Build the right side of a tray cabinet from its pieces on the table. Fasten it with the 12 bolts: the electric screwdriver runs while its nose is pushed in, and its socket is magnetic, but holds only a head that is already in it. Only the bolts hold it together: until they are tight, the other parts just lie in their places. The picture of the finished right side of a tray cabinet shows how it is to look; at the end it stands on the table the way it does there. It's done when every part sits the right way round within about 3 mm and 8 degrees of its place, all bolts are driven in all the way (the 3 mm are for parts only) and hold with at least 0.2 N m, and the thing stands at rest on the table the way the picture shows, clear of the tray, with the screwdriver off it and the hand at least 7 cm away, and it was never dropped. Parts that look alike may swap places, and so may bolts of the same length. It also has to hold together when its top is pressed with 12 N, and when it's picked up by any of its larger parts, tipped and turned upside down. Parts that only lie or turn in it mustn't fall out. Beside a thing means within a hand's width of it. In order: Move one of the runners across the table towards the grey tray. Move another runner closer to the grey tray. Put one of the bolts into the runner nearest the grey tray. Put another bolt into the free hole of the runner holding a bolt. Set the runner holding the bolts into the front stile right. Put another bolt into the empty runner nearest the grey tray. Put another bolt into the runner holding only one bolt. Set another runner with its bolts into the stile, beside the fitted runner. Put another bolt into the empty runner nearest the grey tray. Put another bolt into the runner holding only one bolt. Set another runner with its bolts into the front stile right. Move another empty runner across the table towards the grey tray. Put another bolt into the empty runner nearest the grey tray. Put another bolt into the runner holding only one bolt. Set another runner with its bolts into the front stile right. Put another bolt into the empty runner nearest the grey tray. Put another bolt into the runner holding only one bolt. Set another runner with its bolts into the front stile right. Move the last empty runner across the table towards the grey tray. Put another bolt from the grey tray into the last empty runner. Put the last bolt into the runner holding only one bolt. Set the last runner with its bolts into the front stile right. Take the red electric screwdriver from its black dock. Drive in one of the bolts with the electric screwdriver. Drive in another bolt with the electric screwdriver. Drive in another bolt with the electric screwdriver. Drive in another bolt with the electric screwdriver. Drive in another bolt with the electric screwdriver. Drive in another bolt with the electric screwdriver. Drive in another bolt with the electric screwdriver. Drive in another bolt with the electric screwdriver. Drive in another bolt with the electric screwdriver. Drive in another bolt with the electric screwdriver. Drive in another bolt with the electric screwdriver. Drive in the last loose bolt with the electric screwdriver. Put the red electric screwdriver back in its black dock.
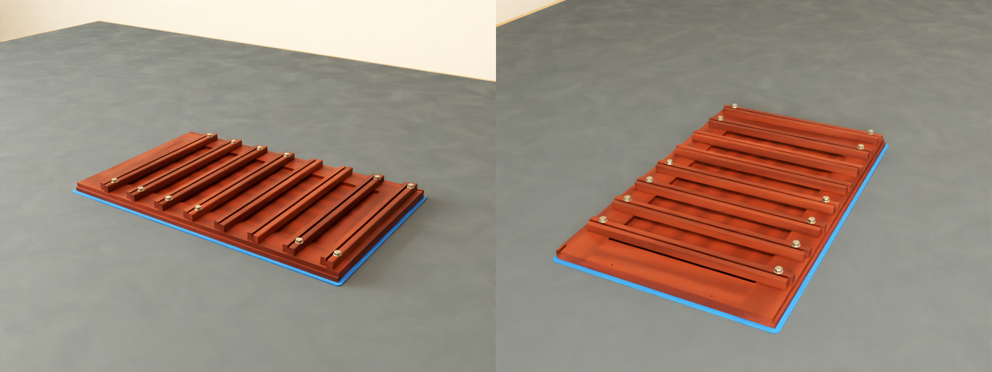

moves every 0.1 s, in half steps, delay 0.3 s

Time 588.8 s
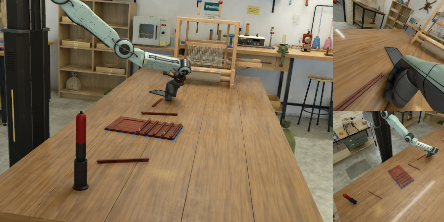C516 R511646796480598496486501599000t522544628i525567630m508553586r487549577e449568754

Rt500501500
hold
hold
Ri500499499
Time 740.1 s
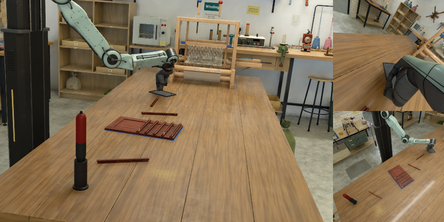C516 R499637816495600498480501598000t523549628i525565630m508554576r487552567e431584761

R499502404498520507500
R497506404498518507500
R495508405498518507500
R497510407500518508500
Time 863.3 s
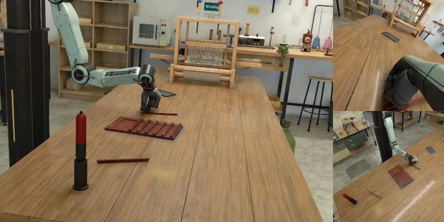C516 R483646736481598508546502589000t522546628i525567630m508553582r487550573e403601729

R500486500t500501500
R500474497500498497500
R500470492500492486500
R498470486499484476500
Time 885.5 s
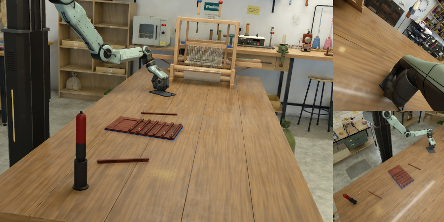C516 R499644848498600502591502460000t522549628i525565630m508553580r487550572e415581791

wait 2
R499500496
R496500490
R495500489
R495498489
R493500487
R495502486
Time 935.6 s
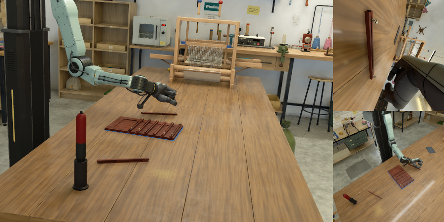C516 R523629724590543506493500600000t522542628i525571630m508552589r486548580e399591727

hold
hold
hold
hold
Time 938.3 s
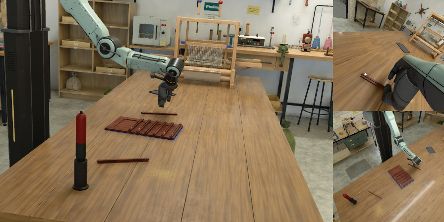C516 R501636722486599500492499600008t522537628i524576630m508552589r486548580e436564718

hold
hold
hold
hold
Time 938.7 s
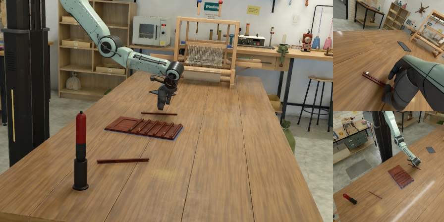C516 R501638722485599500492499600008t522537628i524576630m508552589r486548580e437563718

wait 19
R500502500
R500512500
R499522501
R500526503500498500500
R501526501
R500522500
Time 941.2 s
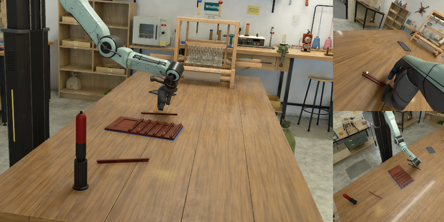C516 R501640722485599500492499600008t522537628i524576630m508552589r486548580e437563718

R500516500
R500510500
hold
Rt500499501
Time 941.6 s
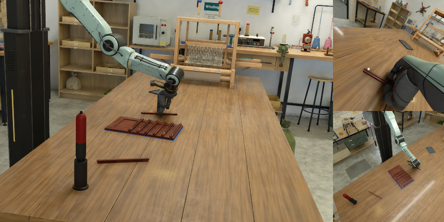C516 R501645722485599499491499600008t522537628i524576630m508552589r486548580e440561718

hold
Ri499500500
Ri499500501
hold
Rt500502500i500498500m500500499r500500499
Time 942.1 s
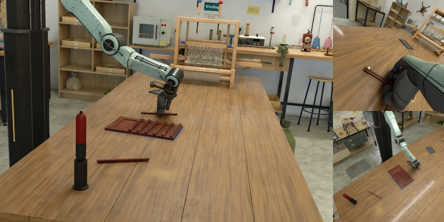C516 R501646722485599499491499600007t522537628i524575630m508552589r486548580e440560717

Rt500505498i501495498m500500496r500500496
Rt500507498i501494498
Ri501495498m500500496r500500496
Rt500504499i500497499m500500496r500500497
Ri500497499m500500496r500500497
Rt501503499i501496499m500500496r500501497
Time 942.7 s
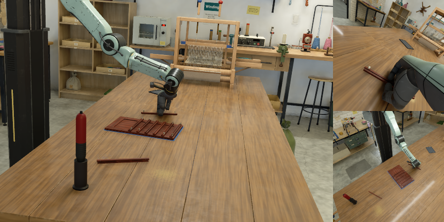C516 R501646722485599499491499600001t522542627i524571629m508552586r486549576e440560717

Rt501504499m500500496r500501497
Ri501495499m500500496r500501497
Rm500500497r500501497
R500500500t500505498m500501497r500501497
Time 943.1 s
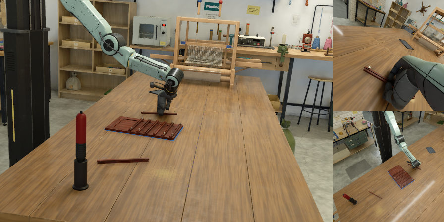C516 R501646722485599499491499600000t523543627i525570629m508553580r486549572e440560717

R500500500i500495498r500501498
Rm500501499r500501498
R500498500i501494498r500501499
hold
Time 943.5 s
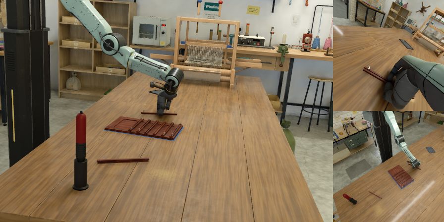C516 R501646722485599499491499600000t523543627i525570630m508553576r486550568e440560717

R500498500t501506498
R500498500
R500498500
Ri501494497
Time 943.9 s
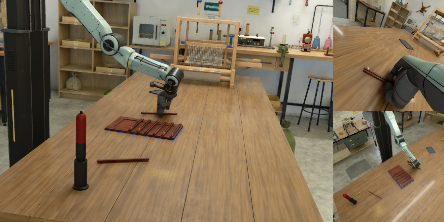C516 R501646722485599499491499600000t522543628i525570630m508554576r486551567e440560718

hold
hold
hold
hold
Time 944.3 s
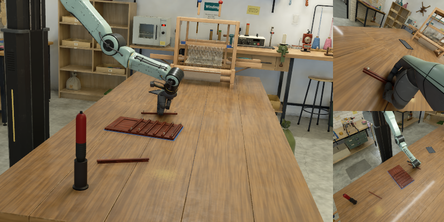C516 R501646722485599499491499600000t522543628i525570630m508554576r486552567e440561718

hold
hold
hold
R500494500
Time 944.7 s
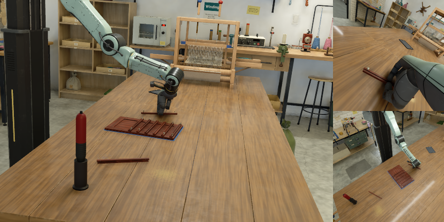C516 R501646722485599499491499600000t522543628i525570630m508554576r486552567e440561718

R500484500
R499472499
R497462494
R495458489497504500500
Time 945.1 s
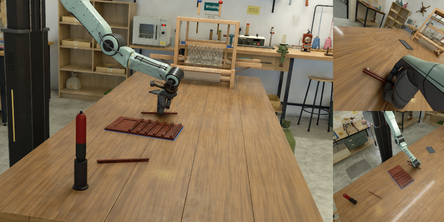C516 R501645722485599499491499600000t522543628i525570630m508554576r486552567e440561718

R492466486497514500500
R491474481497522500500
R489480477497526500500
R486482474496526501500
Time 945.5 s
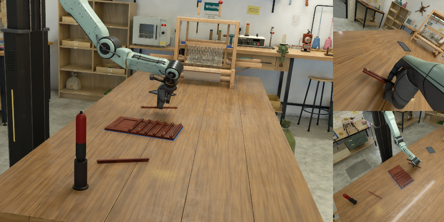C516 R500636721486599498494501600000t522543628i525570630m508554576r486552567e436565718

R486484474497524503500
R486488474497524500500
R485492473497526500500
R484494471497526500500
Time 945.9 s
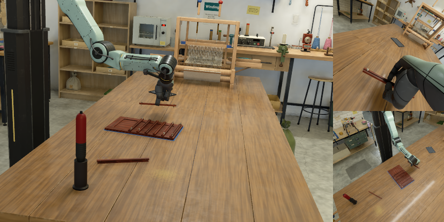C516 R498632716486599499513503599000t522543628i525570630m508554576r486552567e428570718

R485496473497526500500
R485500473497528500500
R484502474499528499500
R482500473500526500500
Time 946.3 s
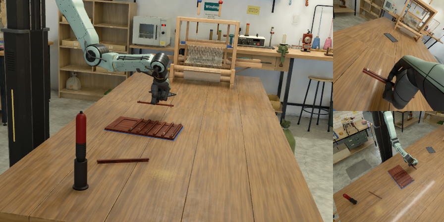C516 R494630709486599499532505595000t522543628i525570630m508554576r486552567e421575717

R484500471500526500500t501506498
R484500471499526499500
R484500471499526499500
R484500474500528500500
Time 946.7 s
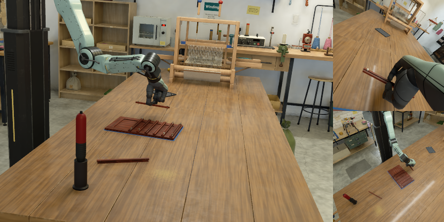C516 R491630703486599502553505584000t522543628i525570630m508554576r486552567e412579716

R482502473500528500500
R482502473499526499500
R482500473500526497500
R484500474501528499500
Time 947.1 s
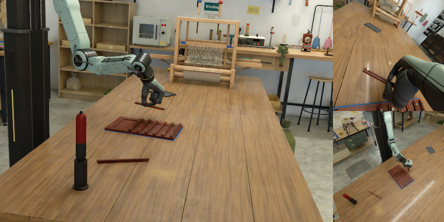C516 R488630697487599505568505573000t522543628i525570631m508554576r486552567e407581716

R482500473501526499500
R482500473500526497500
R481500474500528497500
R481500474503528497500
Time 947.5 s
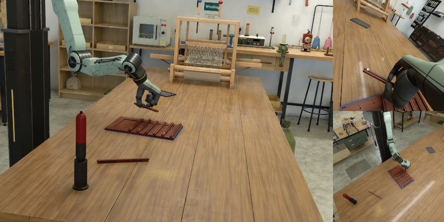C516 R484630691490599508582504557000t522543628i525570631m508554576r486552567e401584718

R481500474503526497500
R481500471502526496500
R481500471502526496500
R481498474503526497500
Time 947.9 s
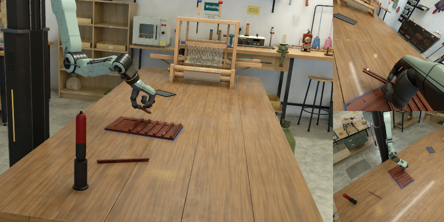C516 R480630685494599511592501539000t522543628i525570631m508554576r486552567e395586719

R479500475504528496500
R481502474503528494500
R479506475503526494500
R479506475503524494500
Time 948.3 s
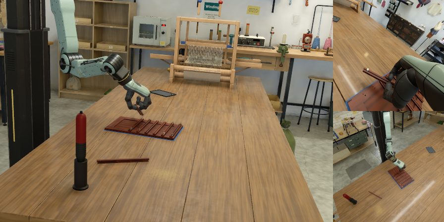C516 R476630679501599515599497517000t522543628i525570631m508554576r486552567e388588722

R479510475503526494500
R481512477503526494500
R482514478503524494500
R482516478503522494500
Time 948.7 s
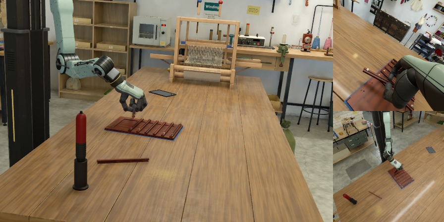C516 R472631673507598517600493499000t522543628i525570631m508554576r486552567e384589725

R483526483503520494500
R488530487502516496500
R493530493
R497524497i501494496
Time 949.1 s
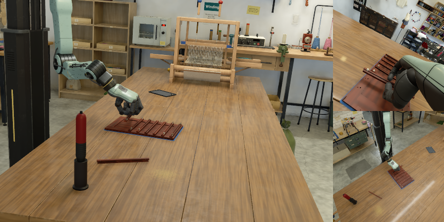C516 R468635668516597518597488479000t522543628i525570631m508554576r486552567e379590730

hold
R500502500
hold
hold
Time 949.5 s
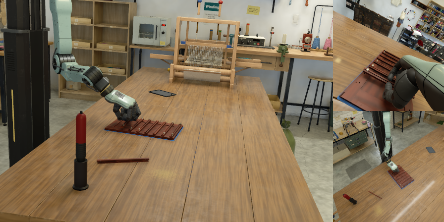C516 R467640667517597518596488476000t522543628i524570630m508554576r486552567e378590730

hold
hold
hold
hold
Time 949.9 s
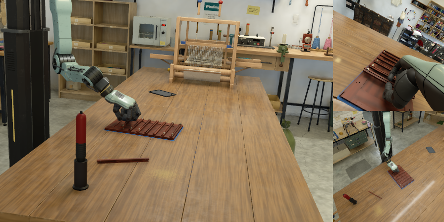C516 R467640667517597518596488476000t522543628i524570630m508554576r486552567e378590731

hold
hold
hold
hold
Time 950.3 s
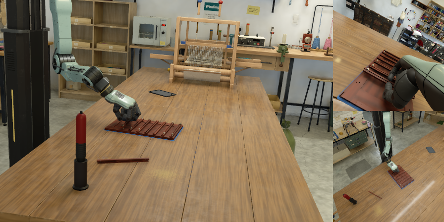C516 R467640667517597517596488476000t522543628i524570630m508554576r486552567e378590731

hold
hold
hold
hold
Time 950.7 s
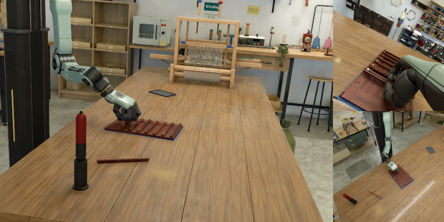C516 R467640667517597517596488476000t522543628i524570630m508554576r486552567e378590731

hold
hold
hold
hold
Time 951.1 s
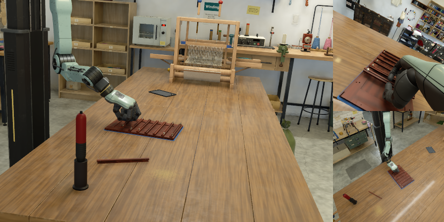C516 R467640667517597517596488476000t522543628i524570630m508554576r486552567e378590731

Ri501494497
hold
hold
hold
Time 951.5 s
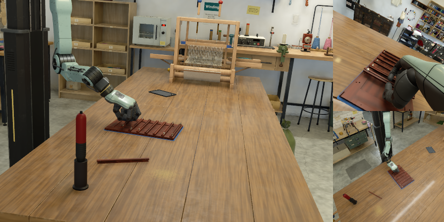C516 R467640667517597517596488476000t522543628i524570630m508554576r486552567e378590731

hold
hold
hold
hold
